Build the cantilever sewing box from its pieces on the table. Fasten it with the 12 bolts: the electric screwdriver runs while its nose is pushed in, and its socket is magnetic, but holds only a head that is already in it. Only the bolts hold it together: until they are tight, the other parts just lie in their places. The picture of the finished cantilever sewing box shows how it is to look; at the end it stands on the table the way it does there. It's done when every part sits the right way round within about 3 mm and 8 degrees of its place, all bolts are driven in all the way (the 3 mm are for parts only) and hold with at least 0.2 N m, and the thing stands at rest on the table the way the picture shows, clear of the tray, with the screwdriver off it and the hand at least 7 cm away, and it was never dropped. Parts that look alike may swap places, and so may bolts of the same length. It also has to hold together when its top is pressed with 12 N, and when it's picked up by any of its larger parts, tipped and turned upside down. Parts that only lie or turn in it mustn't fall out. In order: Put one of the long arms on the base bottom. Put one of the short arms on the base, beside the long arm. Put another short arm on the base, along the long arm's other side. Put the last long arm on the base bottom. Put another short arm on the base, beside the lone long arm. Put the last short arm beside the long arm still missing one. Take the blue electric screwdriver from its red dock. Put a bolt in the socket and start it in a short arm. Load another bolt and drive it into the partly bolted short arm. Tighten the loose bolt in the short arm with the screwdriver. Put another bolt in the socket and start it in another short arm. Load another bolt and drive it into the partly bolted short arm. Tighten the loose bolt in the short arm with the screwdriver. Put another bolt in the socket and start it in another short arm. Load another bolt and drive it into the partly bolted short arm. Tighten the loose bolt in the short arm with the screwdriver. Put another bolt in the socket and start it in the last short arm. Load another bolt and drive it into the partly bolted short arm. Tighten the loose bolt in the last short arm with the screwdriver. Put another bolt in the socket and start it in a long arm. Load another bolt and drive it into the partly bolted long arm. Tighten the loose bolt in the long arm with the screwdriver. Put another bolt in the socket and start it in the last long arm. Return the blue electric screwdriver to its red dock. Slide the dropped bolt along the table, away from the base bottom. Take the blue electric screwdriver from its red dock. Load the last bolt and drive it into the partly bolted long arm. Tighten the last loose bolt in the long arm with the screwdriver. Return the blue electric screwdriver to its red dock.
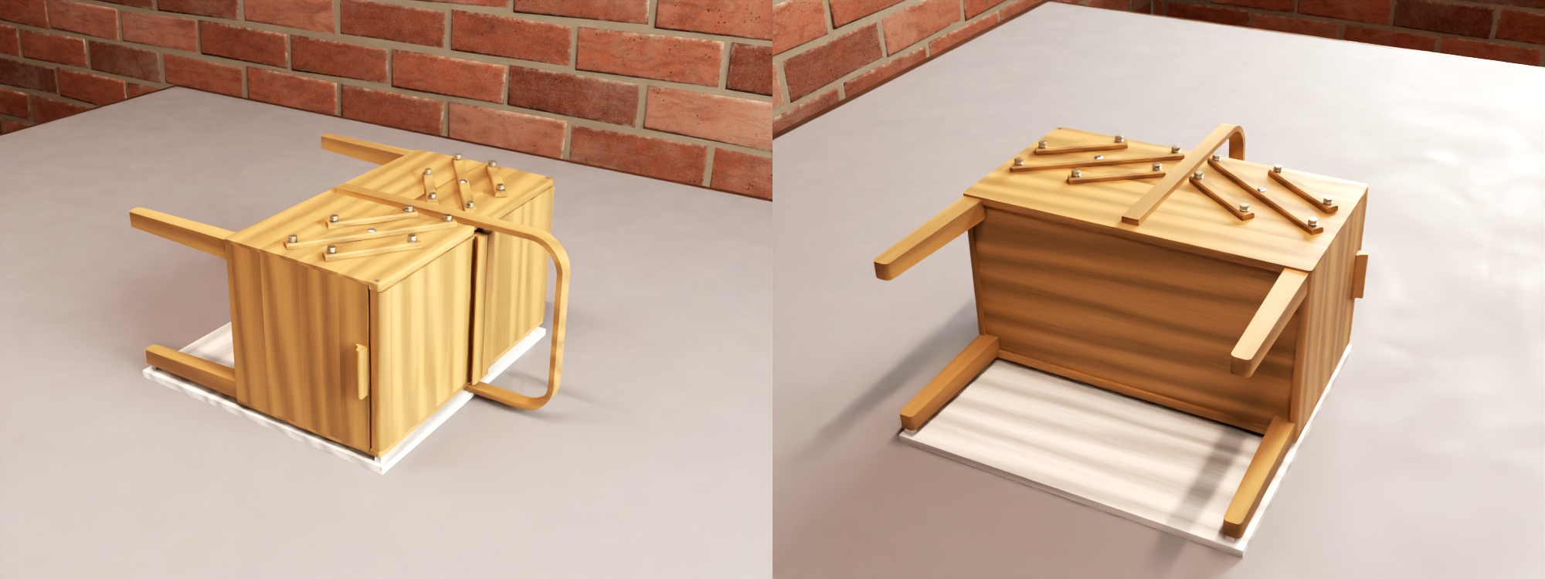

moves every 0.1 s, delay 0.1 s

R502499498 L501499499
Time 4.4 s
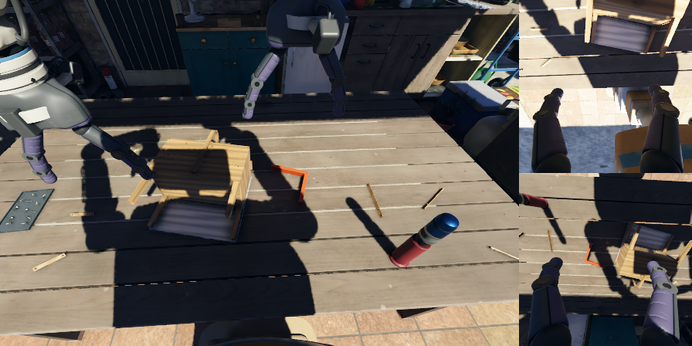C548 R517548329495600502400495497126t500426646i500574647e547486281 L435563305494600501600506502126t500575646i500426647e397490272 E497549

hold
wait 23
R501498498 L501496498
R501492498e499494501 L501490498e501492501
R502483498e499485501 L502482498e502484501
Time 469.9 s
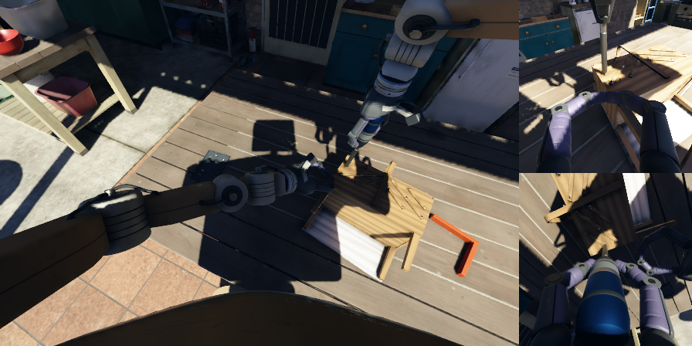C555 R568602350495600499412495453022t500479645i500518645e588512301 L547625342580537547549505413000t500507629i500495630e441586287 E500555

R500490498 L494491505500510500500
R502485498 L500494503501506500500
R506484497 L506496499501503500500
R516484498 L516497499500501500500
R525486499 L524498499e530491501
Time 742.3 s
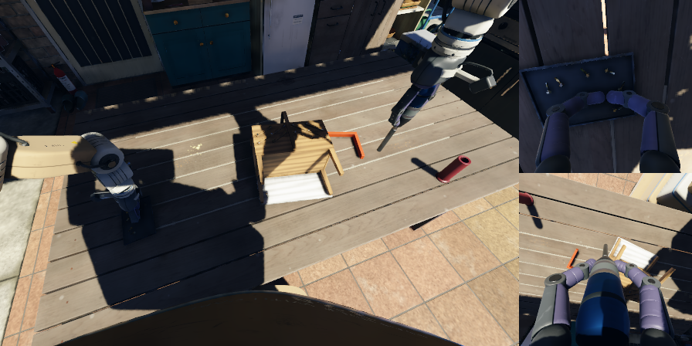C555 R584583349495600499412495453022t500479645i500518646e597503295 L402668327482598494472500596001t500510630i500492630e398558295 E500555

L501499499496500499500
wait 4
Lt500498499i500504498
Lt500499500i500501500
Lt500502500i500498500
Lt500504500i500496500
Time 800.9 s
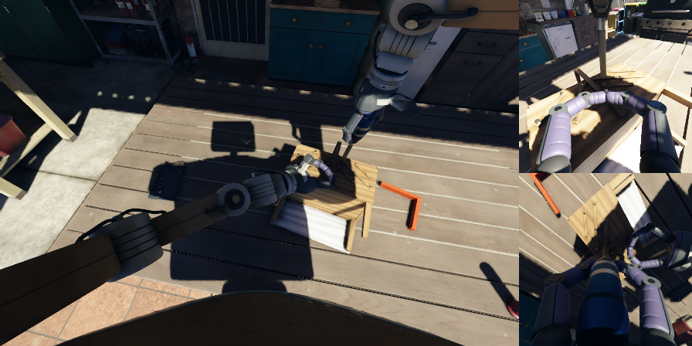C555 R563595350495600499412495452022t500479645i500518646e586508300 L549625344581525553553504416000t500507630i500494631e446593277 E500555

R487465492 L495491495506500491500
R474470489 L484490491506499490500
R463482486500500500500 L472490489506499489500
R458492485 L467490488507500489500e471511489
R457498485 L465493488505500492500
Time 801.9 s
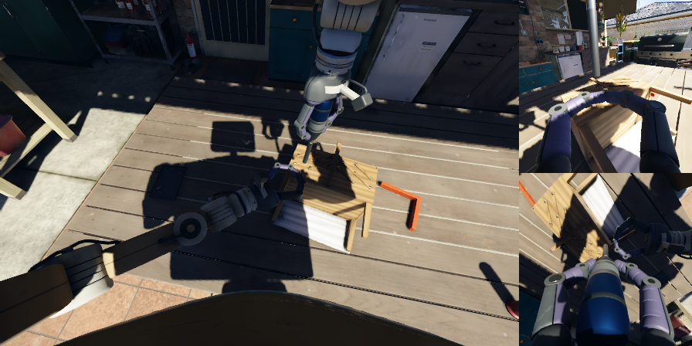C555 R531584340495600500412495452022t500479645i500518646e569501299 L526619336584500555555503416000t500507630i500494631e424600267 E500555

R490499494 L496498499t500497498i500505497
L503498501
L506498502
L506498502
L504498501
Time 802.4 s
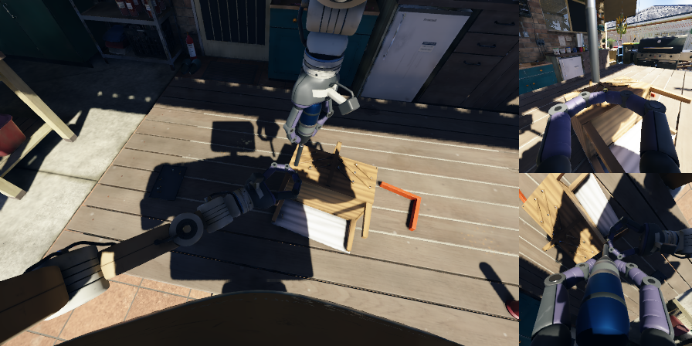C555 R527585338494600499412495453022t500479645i500518646e566502299 L525619337584499555555503416000t500507630i500494631e422601266 E500555

hold
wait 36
L500498499
L499497501
R500497497 L498496502
R500497496 L498496503
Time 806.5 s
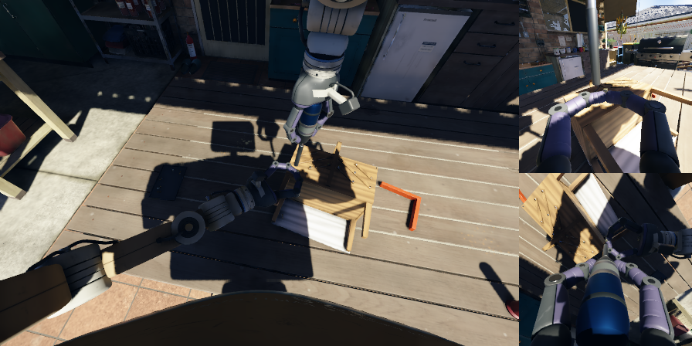C555 R527585338494600499412494453022t500479645i500518646e566502299 L525618338584499555555503416000t500507630i500494631e423600267 E500555

L499497503
R501498497 L499497503
R501498497 L499497501
hold
L500498499
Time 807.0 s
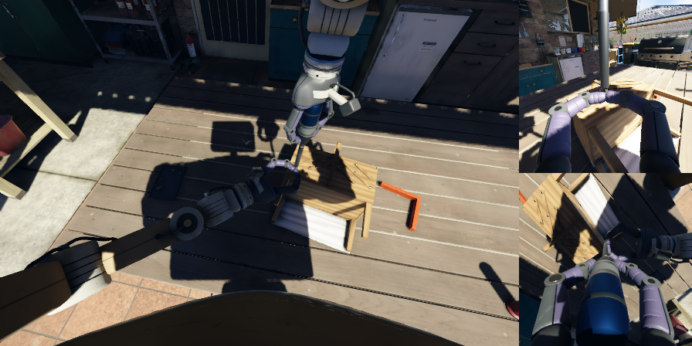C555 R527585337494600499412494452022t500479645i500518646e566501299 L525617339584499555555503416000t500507630i500494631e422600268 E500555

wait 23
Lt500495497i500507496
L499497498
L498496498
L499496499i500508496
L500496499
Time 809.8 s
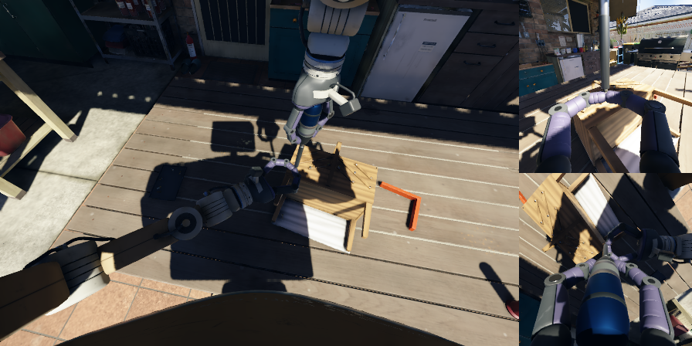C555 R527585337494600499412494453022t500479645i500518646e567501299 L524616339584499555555503416000t500506630i500494631e422600268 E500555

L501496499
hold
L500497499
hold
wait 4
R501499498500499500500
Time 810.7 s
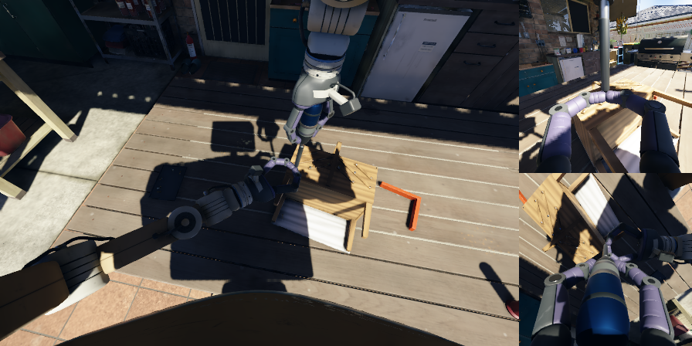C555 R527584337494600500412494453022t500479645i500518646e567501299 L524616339584499555555503416000t500507630i500494631e421600268 E500555

R500499498500482500500
R500499499500461500500e494493495
R500498500500448500500
R500497500500445500500
R500498500500445500500 Lt500495496
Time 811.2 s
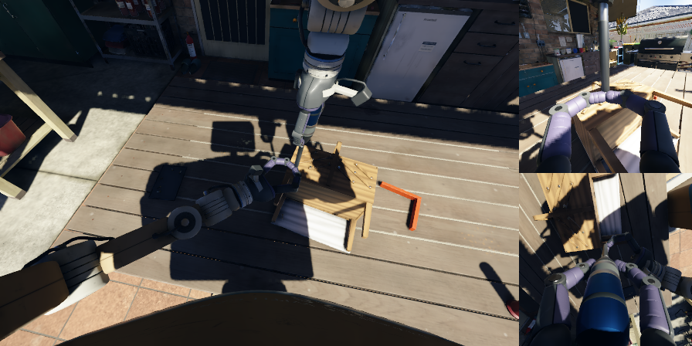C555 R526584338495600496452495413022t500479645i500518646e565498297 L524615339584499555555503416000t500507630i500494631e421600268 E500555

R500498500500445501500
R500498500500445501500
R500498500500448500500e495499498
R500498498500481500500
R500499497500523500500
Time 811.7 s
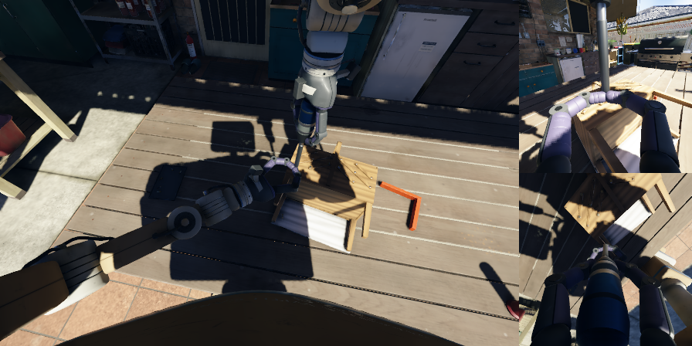C555 R524584337500600494539494408022t500479645i500518646e563495295 L524615339584499555555503416000t500507630i500495631e421600268 E500555

R501498497500549501500
R501498497500555501500
R501498496500555500500
R500499496500555500500
R500499496500556500500e501508504
